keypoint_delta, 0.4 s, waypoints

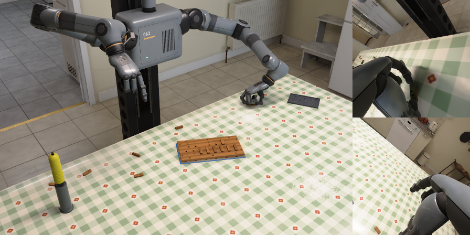R -158 604 1087, 0 100 0, 58 0 -81, 71, tips 17 -13 122, 29 105 124, 6 44 75, -13 40 67. L 357 943 1541, -2 99 -15, 100 3 1, 18, tips 17 -23 107, 26 -71 109, 6 -45 65, -13 -42 58. Base. Camera 950, -1 55 84, 100 2 0

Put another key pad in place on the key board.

R500500500497500504503500497t500500500i500501500m500500500r500500501 L506507535473479429503477431t500497499i500503499m500500500r500500500 B500500500
